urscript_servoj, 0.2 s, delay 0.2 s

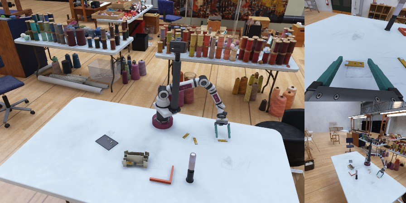R joints -152 66 84 -92 78 -55, -287 391 36, 46 73 -50, 85 -53 0, 80. Camera 774 1251 1174, -40 -73 -55, -88 48 0
servoj([-2.6509, 1.1479, 1.4689, -1.6124, 1.3651, -0.9673])
rq_move(0)

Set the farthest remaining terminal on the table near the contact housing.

servoj([-2.6511, 1.1997, 1.4408, -1.6216, 1.3537, -0.9396])
